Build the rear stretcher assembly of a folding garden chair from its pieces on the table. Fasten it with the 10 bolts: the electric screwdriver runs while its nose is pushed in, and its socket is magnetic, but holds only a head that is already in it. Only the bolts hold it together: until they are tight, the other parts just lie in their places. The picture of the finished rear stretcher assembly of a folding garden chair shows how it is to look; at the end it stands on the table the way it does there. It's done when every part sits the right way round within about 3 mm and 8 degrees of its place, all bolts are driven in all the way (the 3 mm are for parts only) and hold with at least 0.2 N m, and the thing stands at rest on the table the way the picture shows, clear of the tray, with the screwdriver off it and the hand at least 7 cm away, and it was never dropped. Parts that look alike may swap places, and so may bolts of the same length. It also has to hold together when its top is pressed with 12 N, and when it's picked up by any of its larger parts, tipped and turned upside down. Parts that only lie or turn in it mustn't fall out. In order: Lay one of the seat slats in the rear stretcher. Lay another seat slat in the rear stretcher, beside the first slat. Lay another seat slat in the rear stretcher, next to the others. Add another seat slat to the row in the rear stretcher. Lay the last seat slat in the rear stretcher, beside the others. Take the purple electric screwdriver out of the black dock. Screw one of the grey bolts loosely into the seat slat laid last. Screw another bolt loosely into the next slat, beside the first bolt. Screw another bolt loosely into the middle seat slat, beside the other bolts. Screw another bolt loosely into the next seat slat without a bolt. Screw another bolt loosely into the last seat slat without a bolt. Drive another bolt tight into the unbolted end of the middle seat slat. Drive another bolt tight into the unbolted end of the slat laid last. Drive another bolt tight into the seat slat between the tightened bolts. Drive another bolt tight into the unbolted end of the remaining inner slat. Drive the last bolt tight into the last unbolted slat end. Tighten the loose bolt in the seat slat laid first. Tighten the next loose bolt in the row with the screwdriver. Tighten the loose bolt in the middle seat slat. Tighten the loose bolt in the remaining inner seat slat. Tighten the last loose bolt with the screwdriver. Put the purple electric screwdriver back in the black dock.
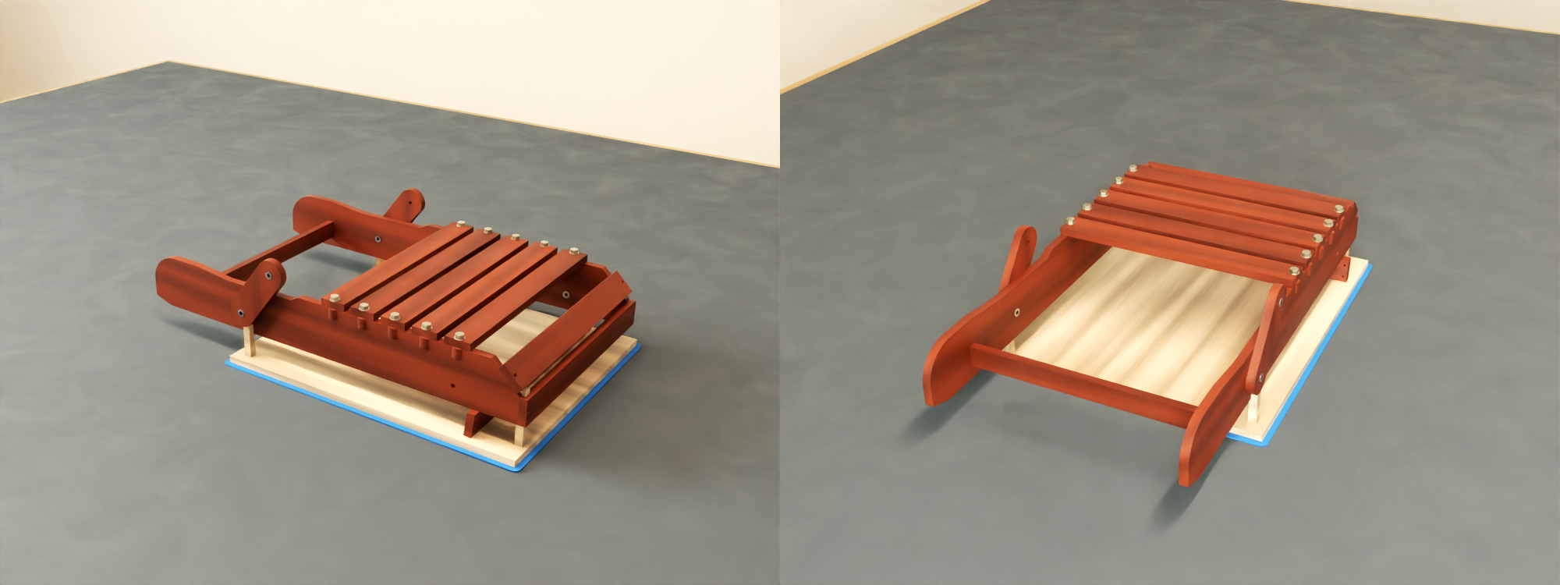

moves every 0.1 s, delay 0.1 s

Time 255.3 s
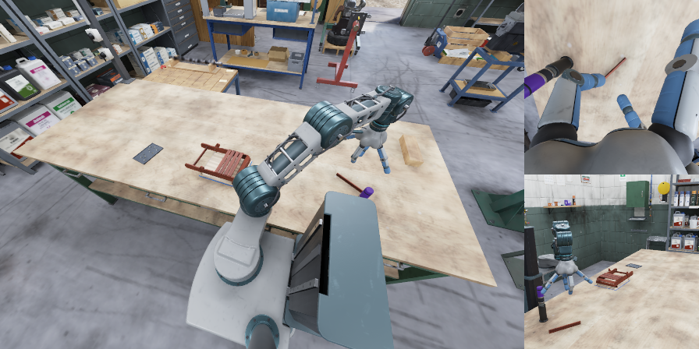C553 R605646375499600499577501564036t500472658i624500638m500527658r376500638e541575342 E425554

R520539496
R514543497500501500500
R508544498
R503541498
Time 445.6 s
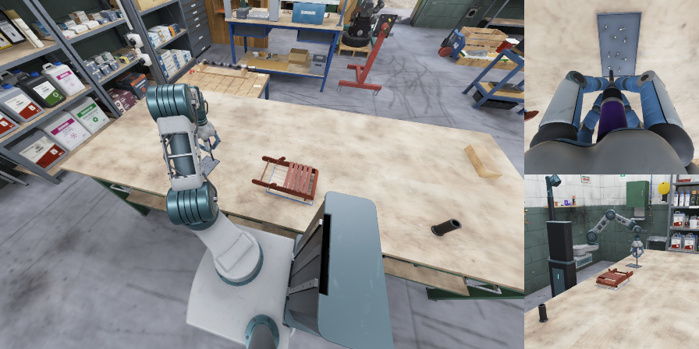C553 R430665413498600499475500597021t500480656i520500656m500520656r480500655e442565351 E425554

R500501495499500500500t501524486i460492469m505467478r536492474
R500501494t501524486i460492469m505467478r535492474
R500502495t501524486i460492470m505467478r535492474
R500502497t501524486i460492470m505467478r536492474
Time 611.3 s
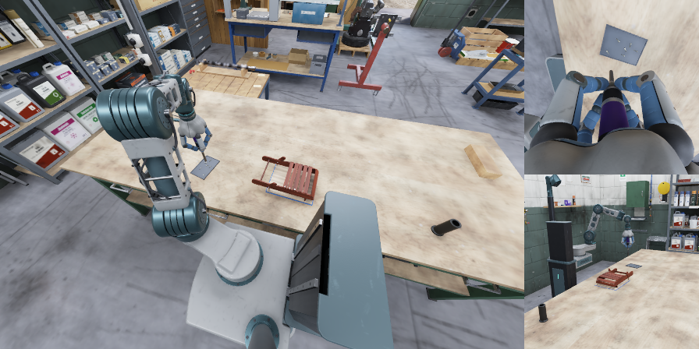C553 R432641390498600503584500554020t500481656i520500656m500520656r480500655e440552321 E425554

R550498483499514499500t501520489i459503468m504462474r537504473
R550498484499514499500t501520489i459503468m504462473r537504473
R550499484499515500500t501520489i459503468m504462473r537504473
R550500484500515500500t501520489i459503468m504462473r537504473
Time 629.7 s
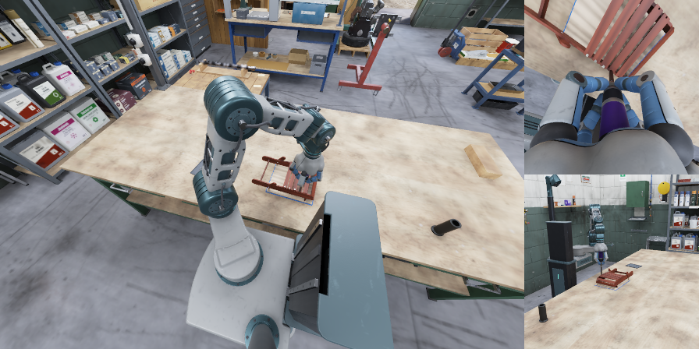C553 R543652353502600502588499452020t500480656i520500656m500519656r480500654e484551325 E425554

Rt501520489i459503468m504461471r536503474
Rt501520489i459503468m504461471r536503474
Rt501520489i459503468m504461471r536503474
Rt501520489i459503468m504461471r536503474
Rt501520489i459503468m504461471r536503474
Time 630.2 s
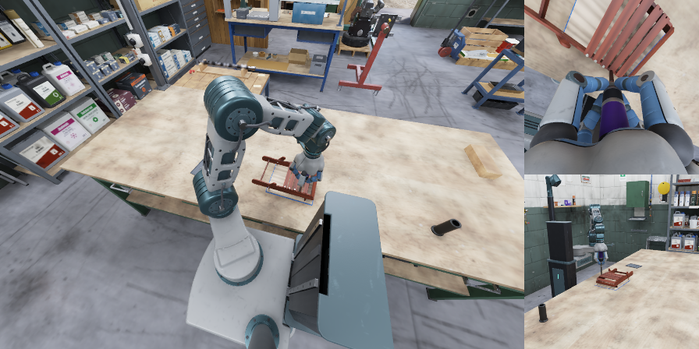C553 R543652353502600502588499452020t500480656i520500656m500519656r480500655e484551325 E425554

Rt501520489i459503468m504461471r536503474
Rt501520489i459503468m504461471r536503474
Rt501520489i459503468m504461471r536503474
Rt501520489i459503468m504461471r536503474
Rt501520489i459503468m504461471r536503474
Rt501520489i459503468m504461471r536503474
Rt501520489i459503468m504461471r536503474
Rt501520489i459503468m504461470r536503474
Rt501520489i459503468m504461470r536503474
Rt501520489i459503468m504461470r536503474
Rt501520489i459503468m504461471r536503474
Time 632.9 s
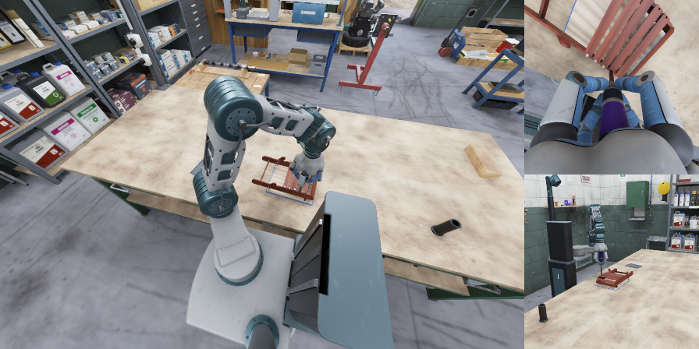C553 R543652353502600502588499452020t500480656i520500656m500519656r480500655e484551325 E425554

Rt501520489i459503468m504461470r536503474
Rt501520489i459503468m504461470r536503474
Rt501520489i459503468m504461470r536503474
Rt501520489i459503468m504461470r536503474
Rt501520489i459502468m504461470r536503474
Rt501520489i459502468m504461470r536503474
Rt501520489i459502468m504461470r536503474
Rt501520489i459502468m504461470r536503474
Rt501520489i459502468m504461470r536503474
Rt501520489i459502468m504461470r536503474
Rt501520489i459502468m504461470r536503474
Rt501520489i459502468m504461470r536503474
Rt501520489i459502468m504461470r536503474
Rt501520489i459502468m504461470r536503474
Rt501520489i459502468m504461470r536503474
Rt501520489i459502468m504461470r536503474
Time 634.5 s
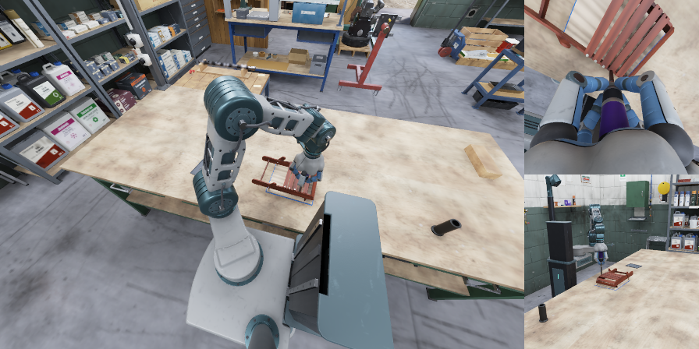C553 R543652353502600502588499452020t500480656i520500656m500519656r480500655e484551325 E425554

Rt501520489i459502468m504461470r536503474
Rt501520489i459502468m504461470r536503474
Rt501520489i459502468m504461470r536503474
Rt501520489i459502468m504461470r536503474
Rt501520489i459502468m504461470r536503474
Rt501520489i459502468m504461470r536503474
Rt501520489i459502468m504461470r536503474
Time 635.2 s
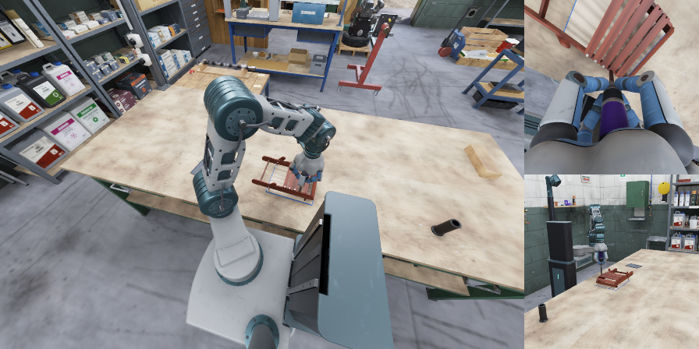C553 R543652353502600502588499452020t500480656i520500656m500519656r480500655e484551325 E425554

Rt501520489i459502468m504461470r536503474
Rt501520489i459502468m504461470r536503474
Rt501520489i459502468m504461470r536503474
Rt501520489i459502468m504461470r536503474
Rt501520489i459502468m504461470r536503474
Rt501520489i459502468m504461470r536503474
Rt501520489i459502468m504461470r536503474
Rt501520489i459502468m504461470r536503474
Rt501520489i459502468m504461470r536503474
Rt501520489i459502468m504461470r536503474
Rt501520489i459502468m504461470r536503474
Rt501520489i459502468m504461470r536503474
Rt501520489i459502468m504461470r536503474
Rt501520489i459502468m504461470r536503474
Rt501520489i459502468m504461470r536503474
Rt501520489i459502468m504461470r536503474
Rt501520489i459502468m504461470r536503474
Rt501520489i459502468m504461470r536503474
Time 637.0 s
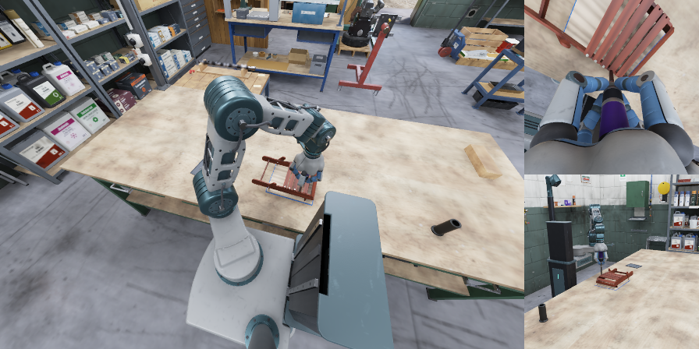C553 R543652353502600502588499452020t500480656i520500656m500519656r480500655e484551325 E425554

Rt501520489i459502468m504461470r536503474
Rt501520489i459502468m504461470r536503474
Rt501520489i459502468m504461470r536503474
Rt501520489i459502468m504461470r536503474
Rt501520489i459502468m504461470r536503474
Rt501520489i459502468m504461470r536503474
Rt501520489i459502468m504461470r536503474
Rt501520489i459502468m504461470r536503474
R500498500t501520489i459502468m504461470r536503474
R500496500t501520489i459502468m504461470r536503474
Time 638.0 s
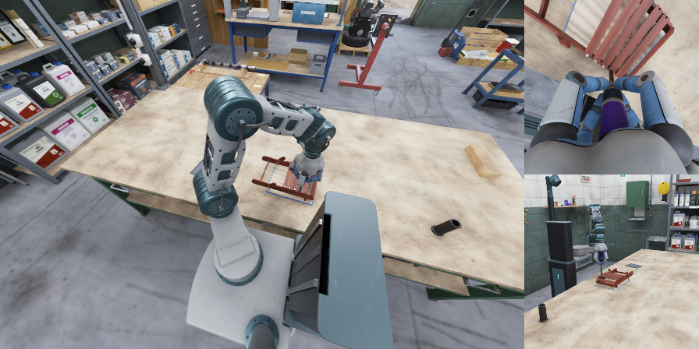C553 R543652353502600502588500452020t500480656i520500656m500519656r480500655e484551325 E425554

R500495500t501520489i459502468m504461470r536503474
R499493500t501520489i459502468m504461470r536503474
R499491500t501520489i459502468m504461470r536503474
R499488501t501520489i459502468m504461470r536503474
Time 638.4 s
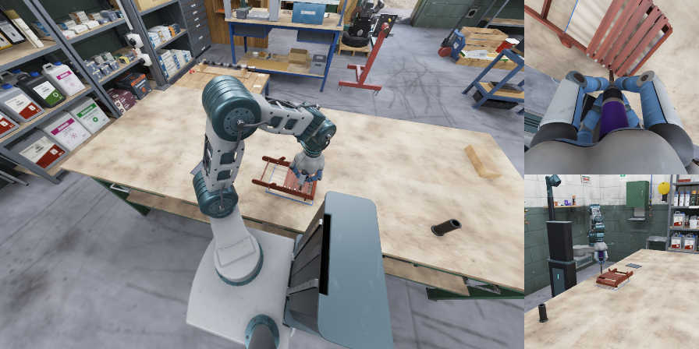C553 R542650353502600502588499452020t500480656i520500656m500519656r480500655e483551325 E425554

R496486502500499500500t501520489i459502468m504461470r536503474
R490486504500498500500t501520489i459502468m504461470r536503474
R482489507500496500500t501520489i459502468m504461470r536503474
R475492510500494500500t501520489i459502468m504461470r536503474
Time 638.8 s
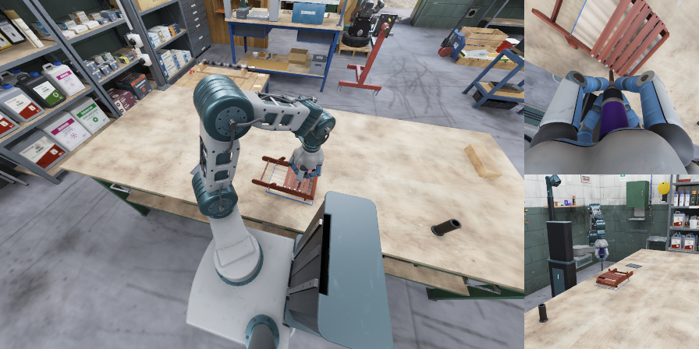C553 R539644354502600502589499454020t500480656i520500656m500519656r480500655e480550324 E425554

R469496513500492500500t501520489i459502468m504461470r536503474
R465498516500491500500t501520489i459502468m504461470r536503474
R460499518500490500500t501520489i459502468m504461470r536503474
R455500520500489501500t501520489i459502468m504461470r536503474
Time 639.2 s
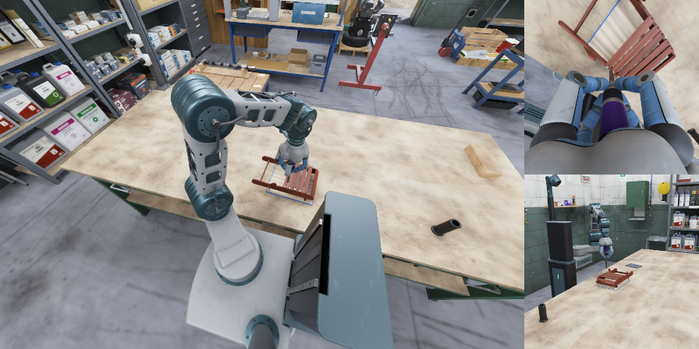C553 R526643360502600503594499465020t500480656i520500656m500519656r480500655e471549322 E425554

R452500519500488501500t501520489i459502468m504461470r536503474
R452500518500488500500t501520489i459502468m504461470r536503474
R452500518500487500500t501520489i459502468m504461470r536503474
R452500518500486500500t501520489i459502468m504461470r536503474
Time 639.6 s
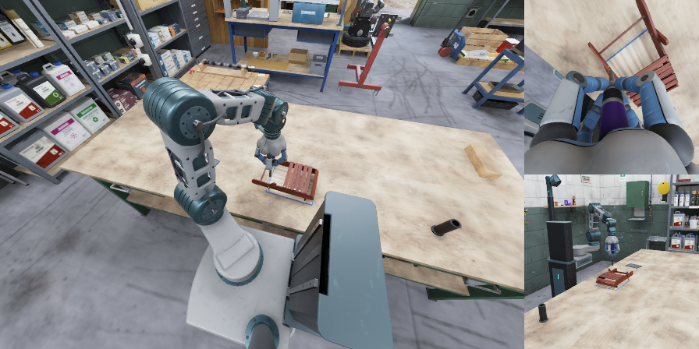C553 R506643369501600503598499482020t500480656i520500656m500519656r480500655e462548319 E425554

R453500517500486500500t501520489i459502468m504461470r536503474
R452499516500486501500t501520489i459502468m504461470r536503474
R451499516501485501500t501520489i459502468m504461470r536503474
R451499515501485501500t501520489i459502468m504461470r536503474
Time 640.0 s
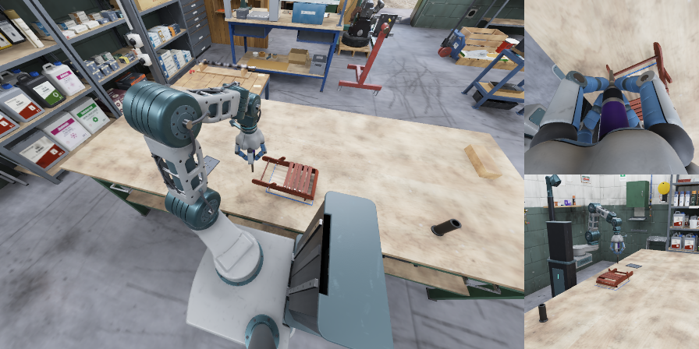C553 R485644377501600503600499504020t500480656i520500656m500519656r480500654e455548317 E425554

R450499512500485500500t501520489i459502468m504461470r536503474
R450500509500485500500t501520489i459502468m504461470r536503474
R450500508500485500500t501520489i459502468m504461470r536503474
R450500508500485501500t501520489i459502468m504461470r536503474
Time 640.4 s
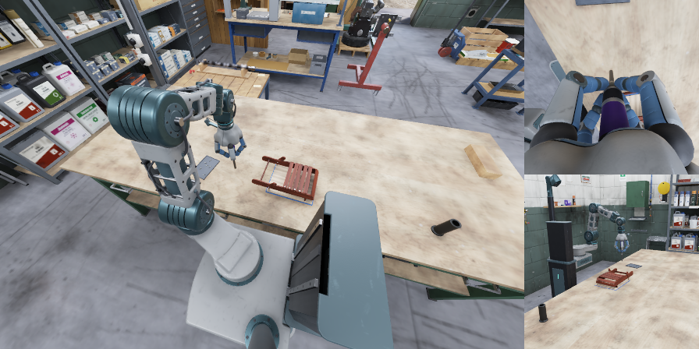C553 R464644382500600503597499526020t500480656i520500656m500519656r480500654e450549316 E425554

R450499507500486501500t501520489i459502468m504461470r536503474
R451499506501486500500t501520489i459502468m504461470r536503474
R453499505501486500500t501520489i459502468m504461470r536503474
R456500504500487501500t501520489i459502468m504461470r536503474
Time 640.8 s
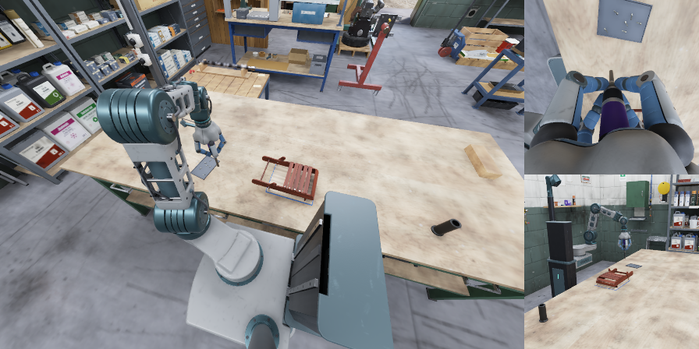C553 R442644385500600503589499546020t500480656i520500656m500519656r480500654e444550317 E425554

R462504504500488501500t501520489i459502468m504461470r536503474
R467509504500488500500t501520489i459502468m504461470r536503474
R473516503500489500500t501520489i459502468m504461470r536503474
R479521502500490501500t501520489i459502468m504461470r536503474
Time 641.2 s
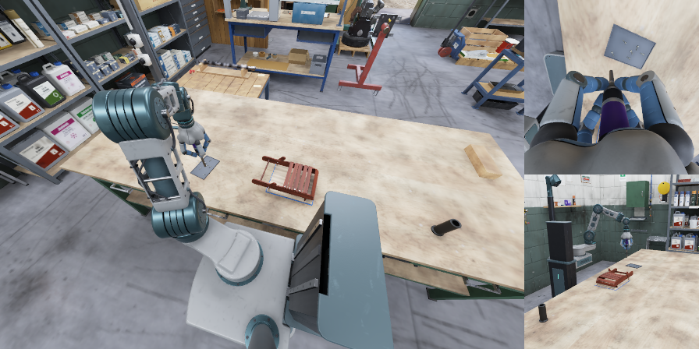C553 R426647387499600502579499562020t500480656i520500656m500519656r480500654e439551321 E425554

R487525501501491501500t501520489i459502468m504461470r536503474
R493527500501492501500t501520489i459502468m504461470r536503474
R497525500500494500500t501520489i459502468m504461470r536502474
R500521500500497500500t501520489i459502468m504461470r536502474
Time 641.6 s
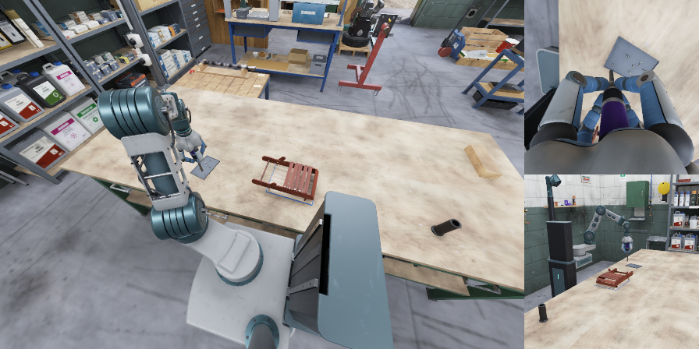C553 R421658388498600502570500571020t500480656i520500656m500519656r480500654e436554326 E425554

R501516499t501520489i459502468m504461470r536502474
R500511499t501520488i459502468m504461470r536502474
R500505500t501520488i459502468m504461470r536502474
R500501500500499500500t501520489i459502468m504461470r536502474
